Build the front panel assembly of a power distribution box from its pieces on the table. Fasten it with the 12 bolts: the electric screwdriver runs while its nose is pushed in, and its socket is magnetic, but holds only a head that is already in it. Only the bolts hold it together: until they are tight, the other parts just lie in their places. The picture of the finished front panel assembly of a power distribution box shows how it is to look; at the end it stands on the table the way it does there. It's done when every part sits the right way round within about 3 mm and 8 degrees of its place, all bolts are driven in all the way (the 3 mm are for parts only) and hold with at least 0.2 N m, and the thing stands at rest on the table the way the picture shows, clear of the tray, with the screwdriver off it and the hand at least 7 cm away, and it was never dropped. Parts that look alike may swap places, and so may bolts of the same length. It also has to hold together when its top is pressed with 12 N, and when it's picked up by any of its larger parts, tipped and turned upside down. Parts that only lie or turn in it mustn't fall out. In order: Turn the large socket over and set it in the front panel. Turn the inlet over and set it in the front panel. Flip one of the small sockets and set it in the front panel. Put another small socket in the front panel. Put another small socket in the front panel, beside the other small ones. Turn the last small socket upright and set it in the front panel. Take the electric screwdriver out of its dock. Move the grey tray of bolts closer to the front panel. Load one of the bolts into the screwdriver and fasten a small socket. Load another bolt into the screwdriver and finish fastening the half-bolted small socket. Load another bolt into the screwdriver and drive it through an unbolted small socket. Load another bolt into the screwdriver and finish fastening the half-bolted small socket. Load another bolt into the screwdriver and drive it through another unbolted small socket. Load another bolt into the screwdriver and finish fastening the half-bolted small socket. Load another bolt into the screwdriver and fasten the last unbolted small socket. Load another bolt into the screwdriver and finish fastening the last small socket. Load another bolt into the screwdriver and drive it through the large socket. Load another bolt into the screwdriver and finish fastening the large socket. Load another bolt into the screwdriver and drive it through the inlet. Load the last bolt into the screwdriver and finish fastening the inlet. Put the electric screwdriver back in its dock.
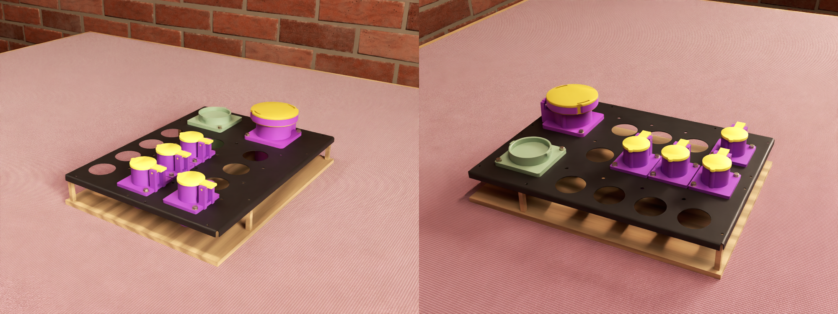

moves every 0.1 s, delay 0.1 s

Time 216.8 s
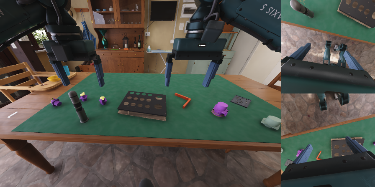C532 R532536321501600500400501506110e593515292 L449537324500600500600500495110e390516292 E503532

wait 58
E499506
E495523
E490543
E488551
E491539
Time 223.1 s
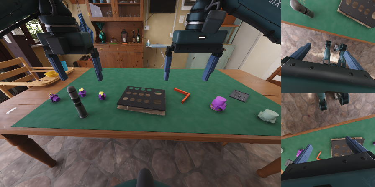C538 R530534322501600500400501504110e592513295 L447535323500600500600500497110e388514291 E501538

hold
hold
hold
hold
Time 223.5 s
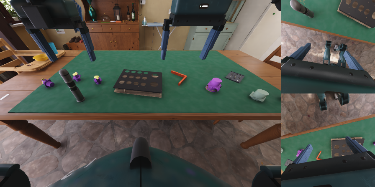C544 R528532324501600500400501501110e590511298 L444533323500600500600500499110e387512289 E500544

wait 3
R500499500 L500499500
R500494500 L500494500
R500486500e500486500 L500486500e500486500
R500478500e501476500 L500478500e499476500
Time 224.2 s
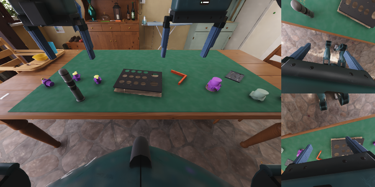C544 R528530324501600499400501501110e589510298 L444532323500600500600500499110e388511289 E500544

R500473500e502470501 L500473500e498470500
R500470500e502469502 L500470500e498469501
R500469500e502467502 L500469500e498467502
R500469500e502467503 L500470500e497467503
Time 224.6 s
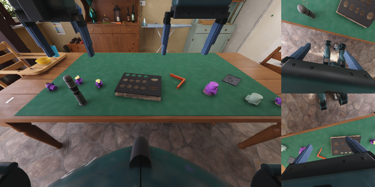C544 R528528324501600500400501501110e589508297 L444530323500600500600500499110e388509288 E500544

R500473500e503470505 L500473500e496470503
R500479500e504476506 L500478500e496476504
R500486500e504483506 L500486500e495483505
Re504491505 L500494500
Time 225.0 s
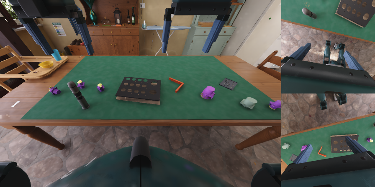C544 R528529324501600500400501501110e589508298 L444530323500600500600500499110e388510288 E500544

Le497497503
hold
hold
hold
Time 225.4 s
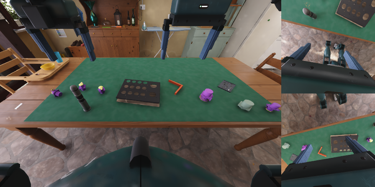C544 R528532324501600499400501501110e590511298 L444533323500600500600500500110e387512289 E500544

hold
hold
hold
hold
L500500500
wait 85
B503496500
B507491500
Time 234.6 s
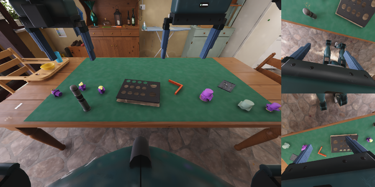C544 R528532324501600500400501501110e590511299 L444533323500600501600500499110e387512289 E500544

B511485500
B514480500
B518475500
B521471500
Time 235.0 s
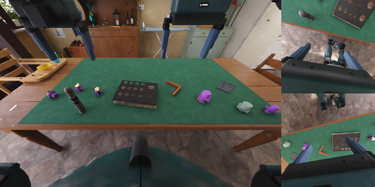C544 R528532324501600500400501501110e590511299 L444533323500600501600500499110e387512289 E500544

B524468501
B526465501
R500500500 B527464500
B527463500
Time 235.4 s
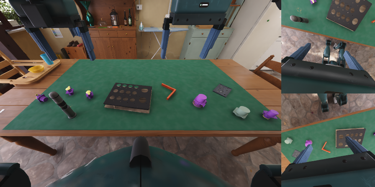C544 R528532324501600500400501501110e590511298 L444533323500600500600500499110e387512289 E500544

B527463500
B526463501
B525465501
B523468500
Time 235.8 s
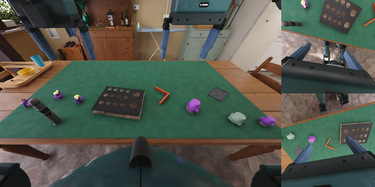C544 R528532324501600499400501501110e590511298 L444533323500600500600500499110e387512289 E500544

B521472500
B517476500
B514481500
B510486500
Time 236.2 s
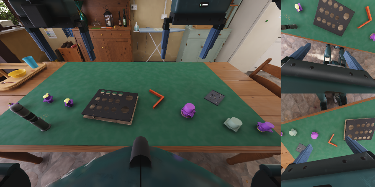C544 R528532324500600499400500501110e590511298 L444533323500600500600500499110e387512289 E500544

B506492500
hold
hold
hold
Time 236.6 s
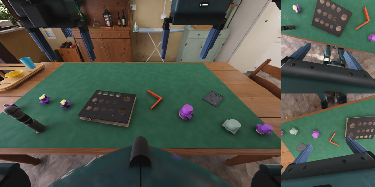C544 R528532324501600500400501501110e590511298 L444533323500600500600500499110e387512289 E500544

hold
hold
hold
hold
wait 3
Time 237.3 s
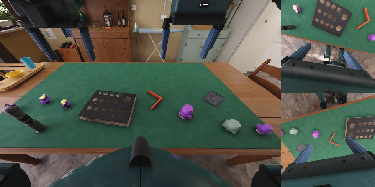C544 R528532324501600500400501501110e590511298 L444533323500600500600500499110e387512289 E500544

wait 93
R501502500500500500460
R503505501500500500460e505500497
R507511502500500500460e509499494
R510517504e513500491
R514523505500499500500e517502489
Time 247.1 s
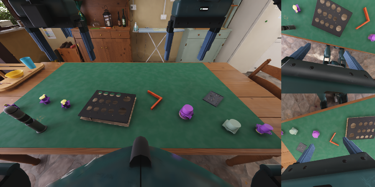C544 R530535324501600500400501501084e593511296 L444533323500600500600500499110e387512289 E500544

R517529507e519502487
R520535507500499501500e521507487
R523541507
R526545508499499501500
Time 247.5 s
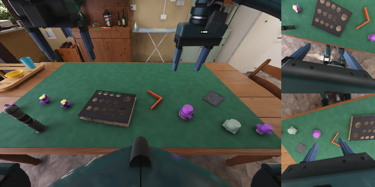C544 R537548327500600499400500500067e602514291 L444533323500600500600500499110e387512289 E500544

R528546510
R529545510500499500500e520522488
R527545511500498500500
R526544511
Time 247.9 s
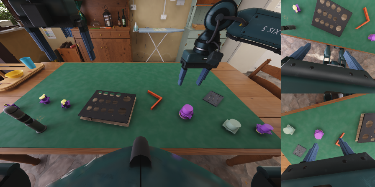C544 R547565331499600499400499499067e609522288 L444533323500600500600500499110e387512289 E500544

R526545512500499501500
R524543511500499501500
R522541509
R520540508500499500500
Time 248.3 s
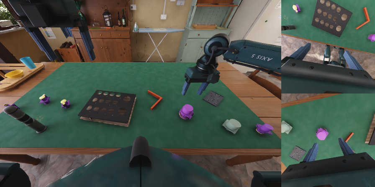C544 R559586336498600498400498496067e615533283 L444533323500600500600500499110e387512289 E500544

R516536506
R513531504
R509524504
R505517502
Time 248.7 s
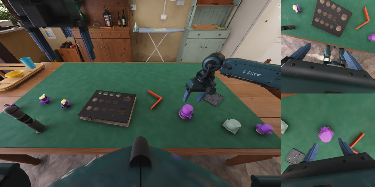C544 R566601338498600498400498496067e616539282 L444533323500600500600500499110e387512289 E500544

R502510501
R501505500
R500502500
hold
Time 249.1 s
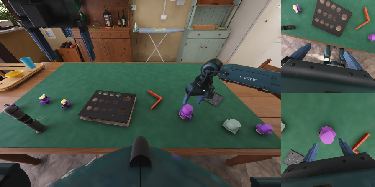C544 R567605338498600498400498495067e616540282 L444533323500600500600500499110e387512289 E500544

hold
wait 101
R500503500
R500508499
R501515499500501500500
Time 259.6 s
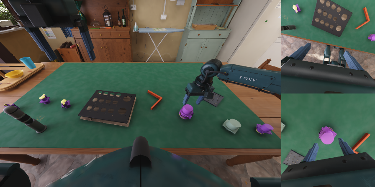C544 R567605338498600498400498496067e616540282 L444533323500600500600500499110e387512289 E500544

R501520499500502499500
R501523499501502499500
R500524499
R500521499500501500500
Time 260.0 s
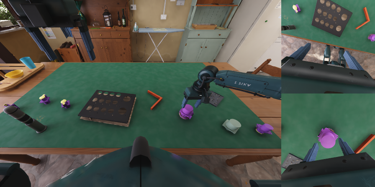C544 R567614338499600499400499498067e616544283 L444533323500600500600500499110e387512289 E500544

R500516500500501499500
R500511500
R500506501
R500502501
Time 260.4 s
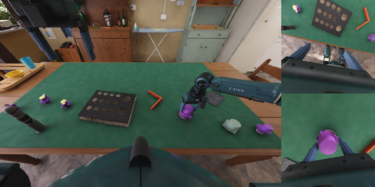C544 R567620338500600499400500499067e615545283 L444533323500600500600500499110e387512289 E500544

hold
R500500500
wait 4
R500500500500500500460
R500500500500500500460
R500500500500500500460
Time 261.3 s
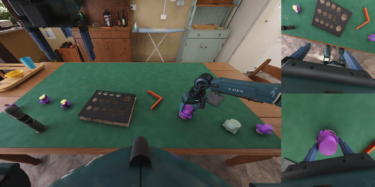C544 R567621338500600499400500499058e615546284 L444533323500600500600500499110e387512289 E500544

R500500500500500500460
R500500500500500500490
R500500500500500500490
R500500500500500500490
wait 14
R500499500 L501501500500500499474
R500497500 L503502500500499498500e498498498
